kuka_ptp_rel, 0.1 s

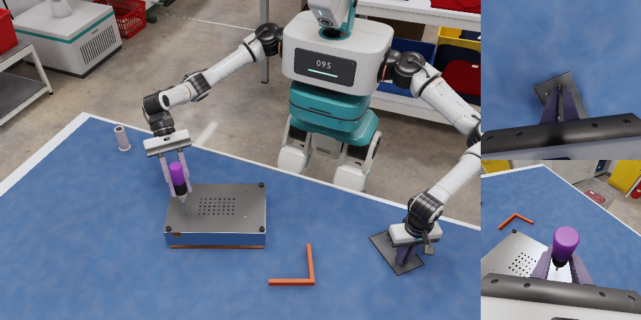R joints 64 34 -33 70 75 -78 -30, 682 -209 226, 46 54 -71, 76 -65 0, 36. L joints 65 62 -74 85 -99 84 58, 470 405 16, -4 -2 -100, 59 -81 0, 10. Torso joints 317. Base. Camera 1268 360 1111, -61 -38 -70, -49 87 -5

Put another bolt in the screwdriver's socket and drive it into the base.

R: GRIP(0.4)
L: GRIP(0.0)
